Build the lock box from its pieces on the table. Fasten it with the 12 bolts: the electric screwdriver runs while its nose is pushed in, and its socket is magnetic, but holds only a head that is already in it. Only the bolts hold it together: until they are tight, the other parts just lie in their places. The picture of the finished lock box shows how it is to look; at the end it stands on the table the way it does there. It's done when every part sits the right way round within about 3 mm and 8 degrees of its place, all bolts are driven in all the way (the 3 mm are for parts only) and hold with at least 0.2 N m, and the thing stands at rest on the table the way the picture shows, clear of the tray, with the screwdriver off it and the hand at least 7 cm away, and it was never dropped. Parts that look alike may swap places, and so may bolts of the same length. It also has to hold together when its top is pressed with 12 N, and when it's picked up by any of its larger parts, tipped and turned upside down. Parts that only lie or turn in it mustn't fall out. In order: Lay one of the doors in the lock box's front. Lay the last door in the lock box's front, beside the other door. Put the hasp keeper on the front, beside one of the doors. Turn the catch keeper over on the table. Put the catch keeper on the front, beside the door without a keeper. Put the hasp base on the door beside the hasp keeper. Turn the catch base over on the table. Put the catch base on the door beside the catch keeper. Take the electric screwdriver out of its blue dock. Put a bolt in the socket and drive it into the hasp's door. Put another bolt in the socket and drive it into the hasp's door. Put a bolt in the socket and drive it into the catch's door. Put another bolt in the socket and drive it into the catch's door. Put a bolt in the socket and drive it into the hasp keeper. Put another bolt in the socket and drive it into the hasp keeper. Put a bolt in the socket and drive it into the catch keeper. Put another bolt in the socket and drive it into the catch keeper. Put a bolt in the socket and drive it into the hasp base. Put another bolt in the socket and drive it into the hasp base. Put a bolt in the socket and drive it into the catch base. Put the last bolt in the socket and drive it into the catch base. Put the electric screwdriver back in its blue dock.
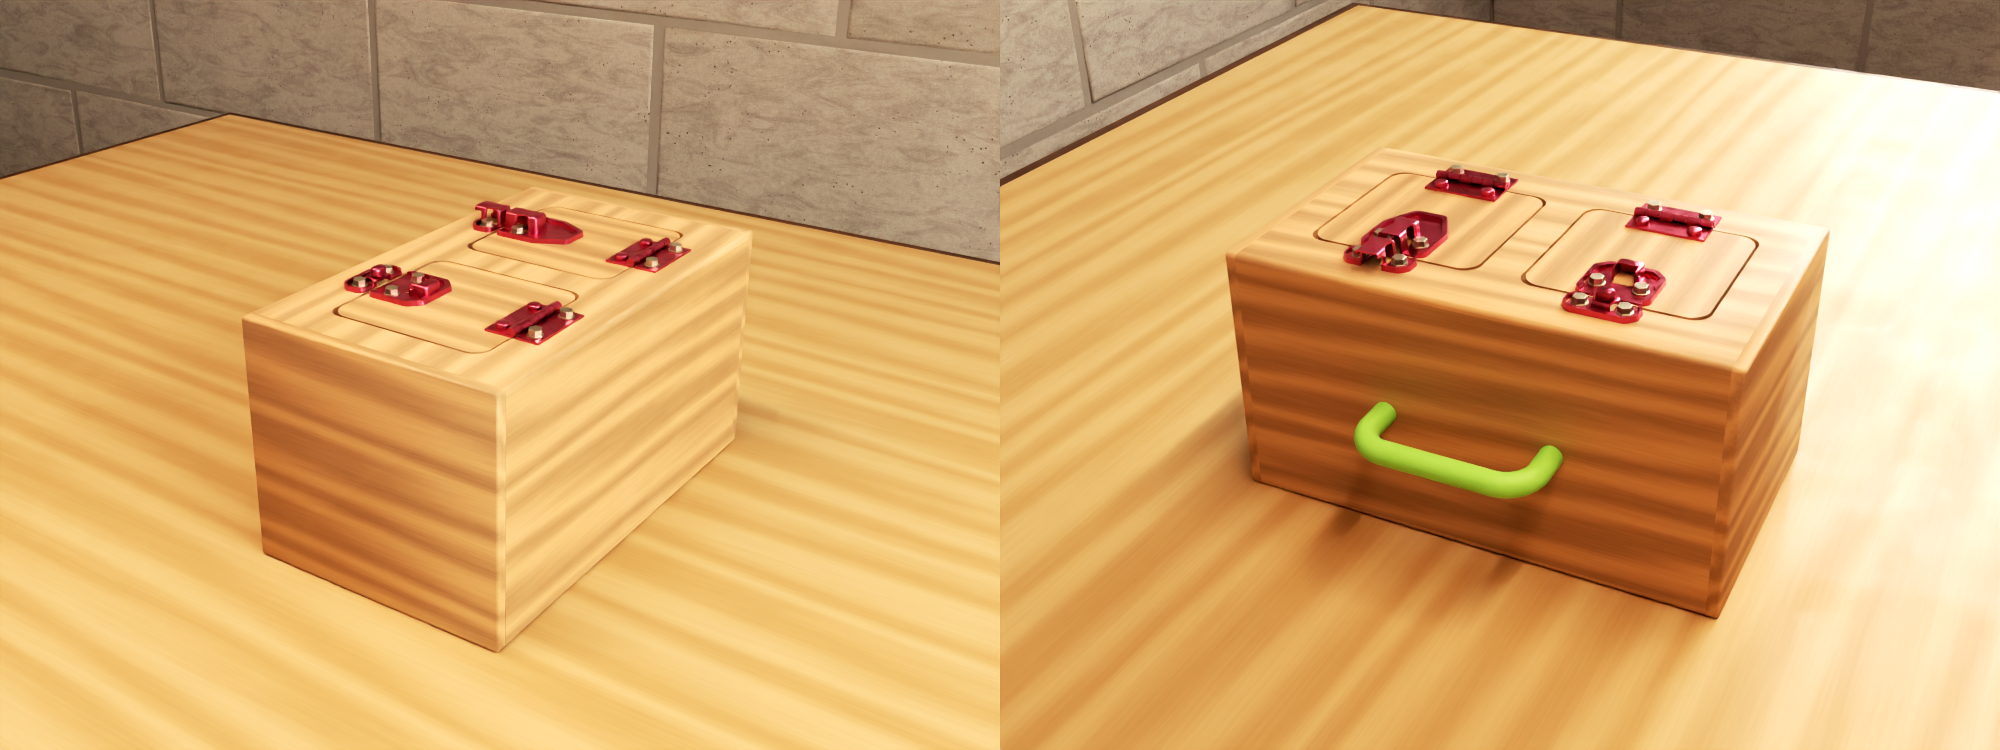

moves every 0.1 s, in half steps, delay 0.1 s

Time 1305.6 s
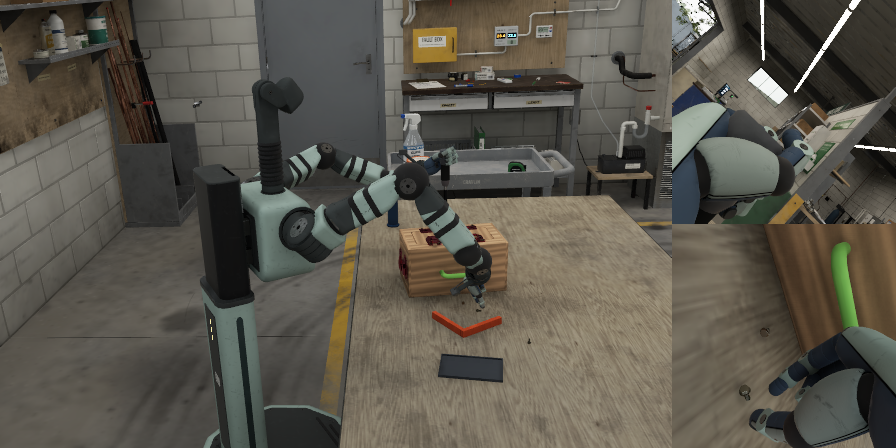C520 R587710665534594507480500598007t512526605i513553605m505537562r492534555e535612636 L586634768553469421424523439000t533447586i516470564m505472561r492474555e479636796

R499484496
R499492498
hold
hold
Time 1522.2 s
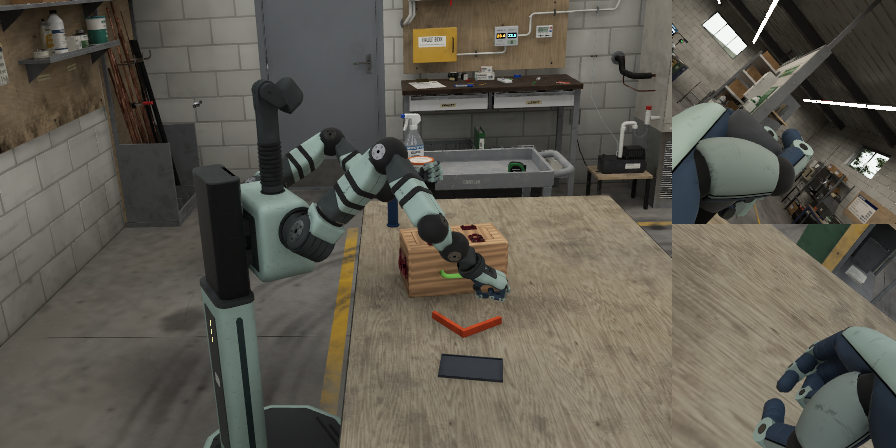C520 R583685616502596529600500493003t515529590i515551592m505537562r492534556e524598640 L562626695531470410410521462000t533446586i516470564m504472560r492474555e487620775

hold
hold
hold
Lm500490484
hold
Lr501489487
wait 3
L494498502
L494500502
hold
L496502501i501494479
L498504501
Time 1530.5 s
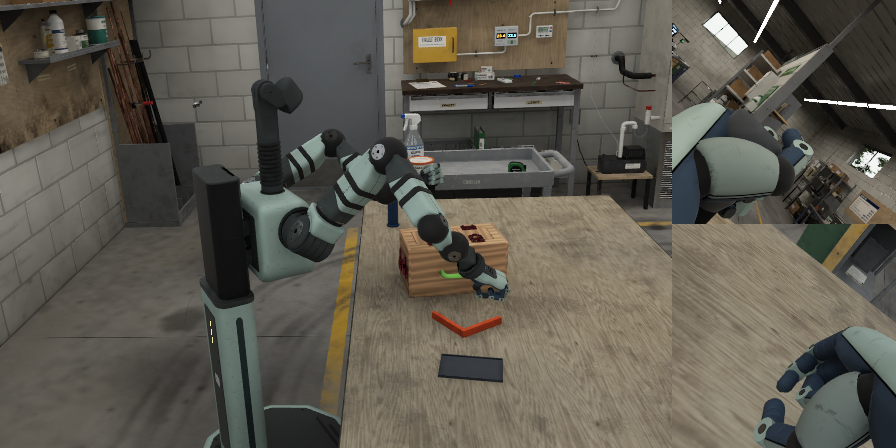C520 R583685616502596529600500493003t515529590i515551592m505537562r492534556e524598640 L562628695531470410410521462000t533446586i516470564m504472560r492474555e488621774

hold
hold
hold
hold
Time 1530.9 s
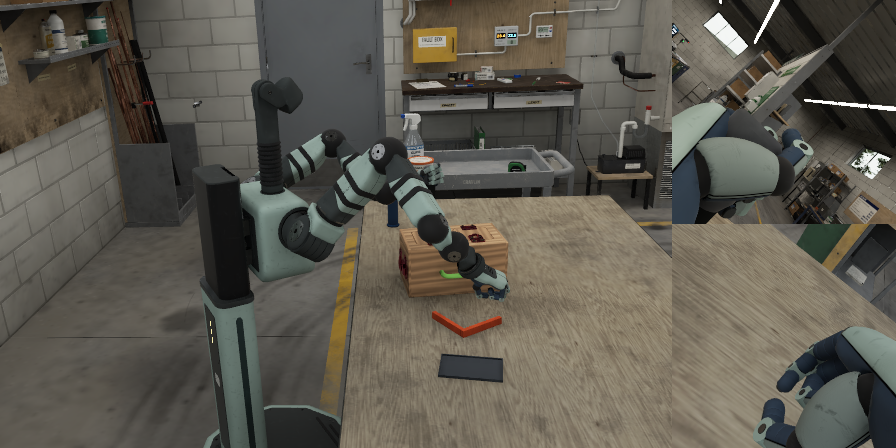C520 R583685616502596529600500493003t515529590i515551592m505537562r492534556e524598640 L562628695531470410410521461000t533446586i516470564m504472560r492474555e488621774

hold
hold
hold
hold
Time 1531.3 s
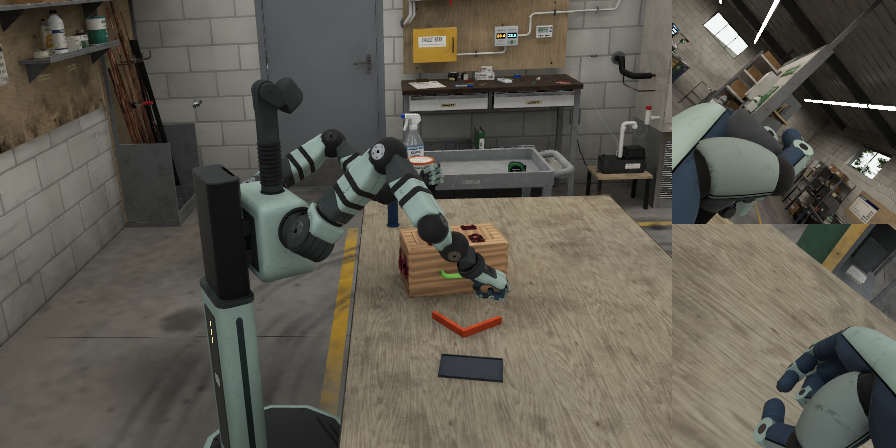C520 R583685616502596529600500493003t515529590i515551592m505537562r492534556e524598640 L562628695531470410410521461000t533446586i516470564m504472560r492474555e488621774

Lr500490486
hold
hold
hold
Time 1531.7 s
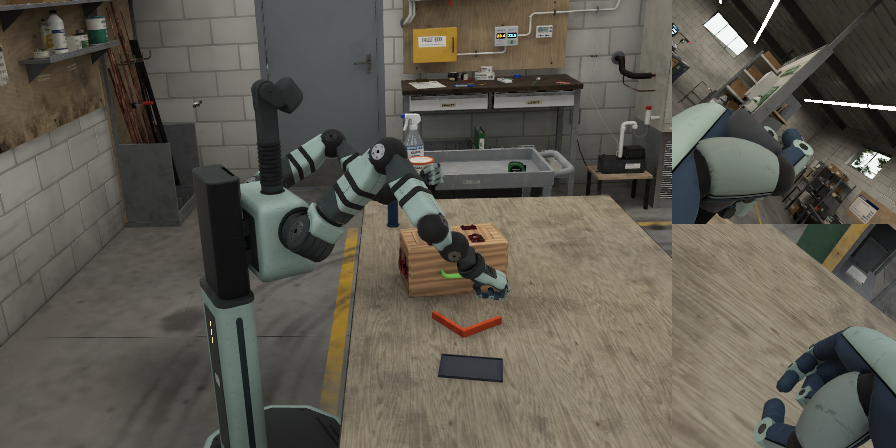C520 R583685616502596529600500493003t515529590i515551592m505537562r492534556e524598640 L562628695531470410410521461000t533446586i516470564m504472560r492474555e488621774

hold
hold
hold
hold
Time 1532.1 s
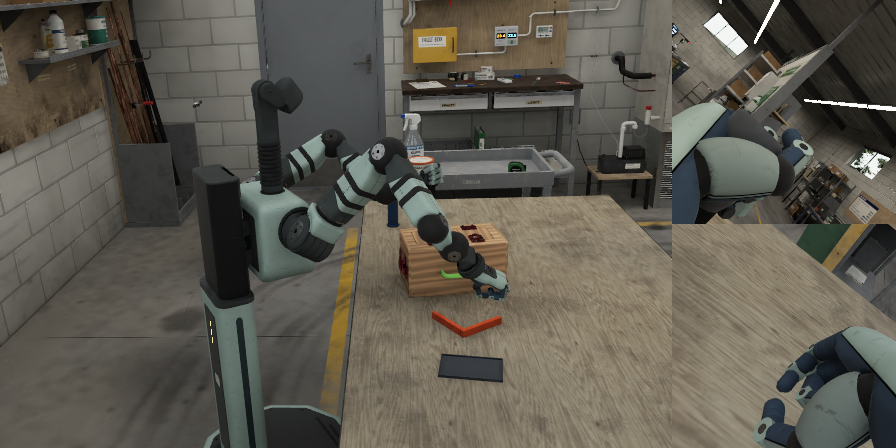C520 R583685616502596529600500493003t515529590i515551592m505537562r492534556e524598640 L562628695531469410410521461000t533446586i516470564m504472560r492474555e488621774

Lm501490485
Li501494479
Lr501489487
hold
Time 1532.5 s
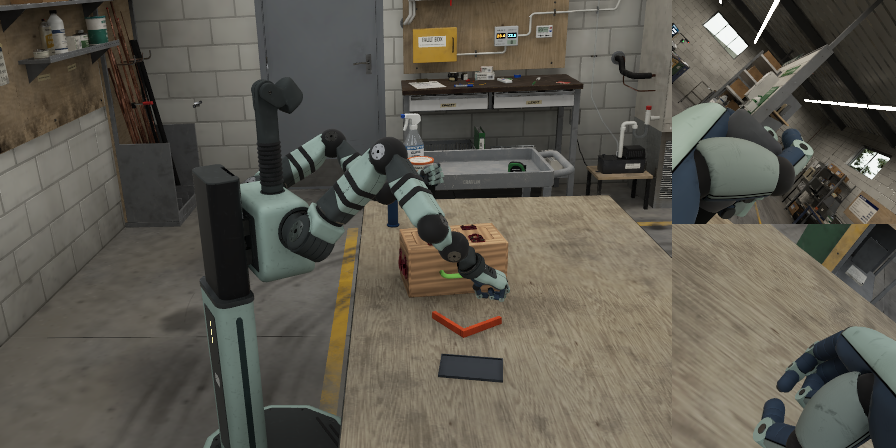C520 R583685616502596529600500493003t515529590i515551592m505537562r492534556e524598640 L562628695531470410410521461000t533446586i516470564m505472560r492474555e488621774

hold
L496502499
hold
L497504499
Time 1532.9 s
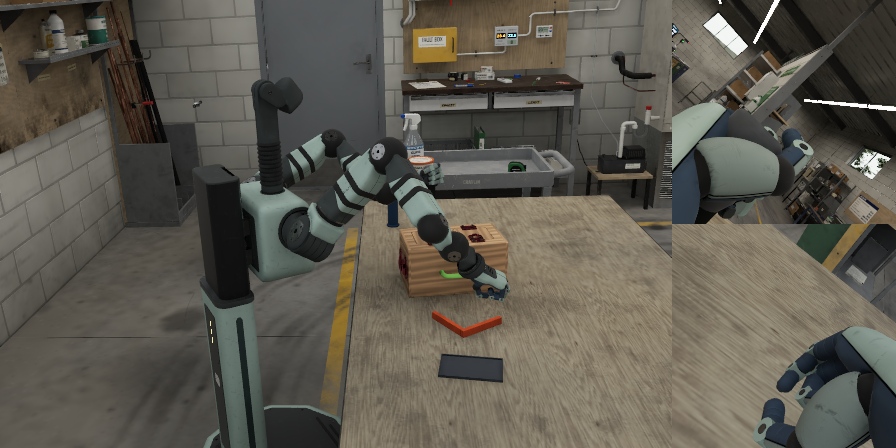C520 R583685616502596529600500493003t515529590i515551592m505537562r492534556e524598640 L562628695531470410410521461000t533446586i517470564m505472560r492474555e488621774

L497506499
L497508499
L497510499
L499512498
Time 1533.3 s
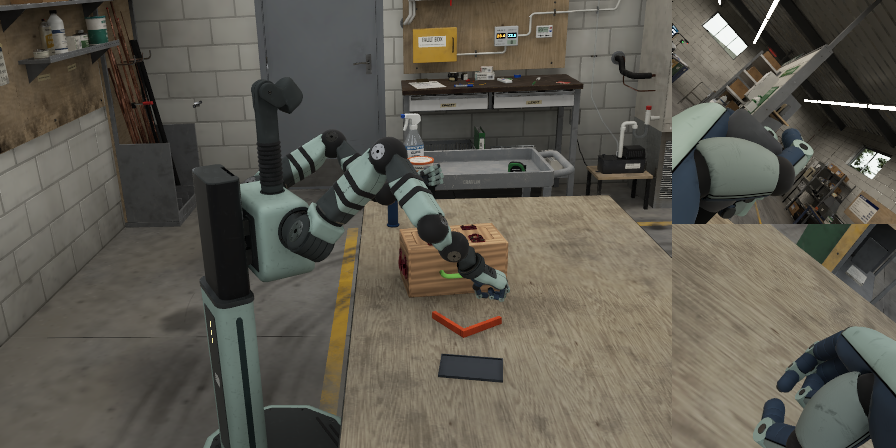C520 R583685616502596529600500493003t515529590i515551592m505537562r492534556e524598640 L562628695531470410410521461000t533446586i517470564m505472560r492474555e489621774

L499512498
L499514498
hold
L500516500
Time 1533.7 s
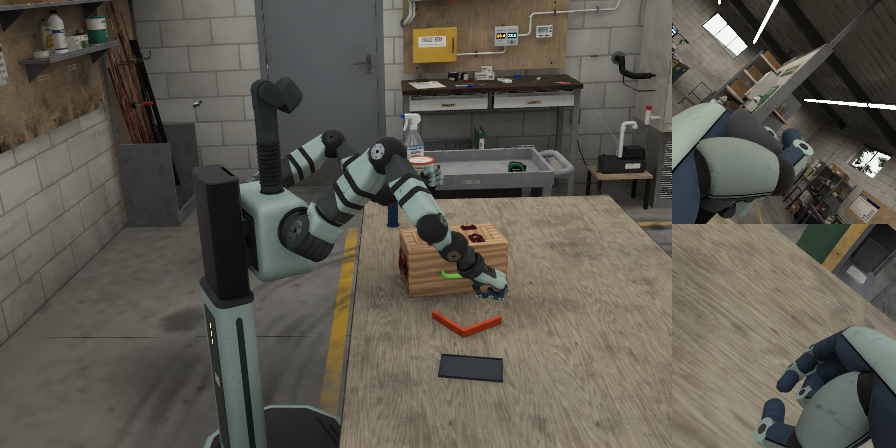C520 R583684616502596529600500493003t515529590i515551592m505537562r492534556e524598640 L562629695531470410410522462000t533446586i517470564m505472560r493474555e489622774

hold
L500498500500500500500
L500500500498500501500
hold
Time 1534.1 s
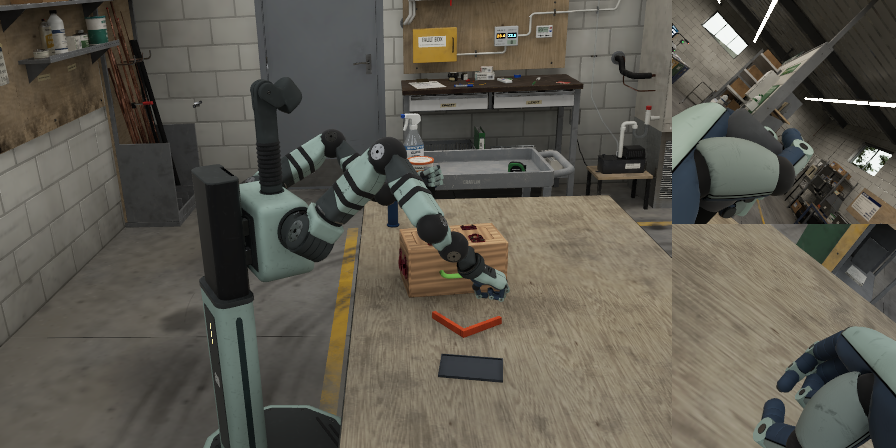C520 R583685616502596529600500493003t515529590i515551592m505537562r492534556e524599640 L562629694532472409410522462000t533446586i517470563m505472561r493474555e488620774

Lm500490484
L496502501
Li500493479
hold
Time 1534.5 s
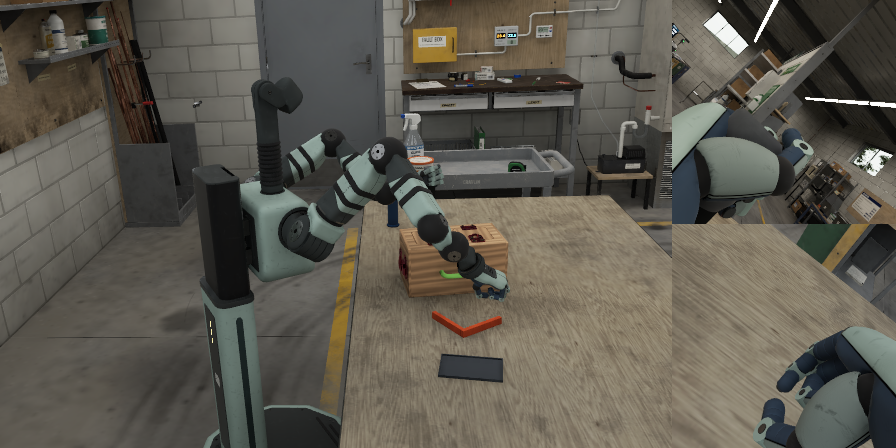C520 R583684616502596529600500493003t515529590i515551592m505537562r492534556e524598640 L562628695532471410410521462000t533446586i517470563m505472560r493474555e488621774

L498504501496500499500
hold
L498502501495502497500
L498502501495502497500r500489487
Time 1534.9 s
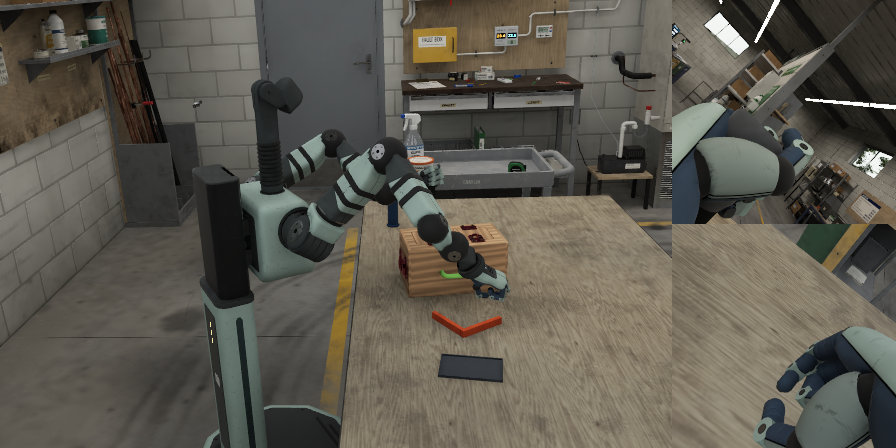C520 R583684616502596529600500493003t515529590i515551592m505537562r492534556e524598640 L562628695532470410410521461000t533446586i516470564m505472560r493474555e489621774

L498502501
L497498499496500499500m500490485
L497496499
hold
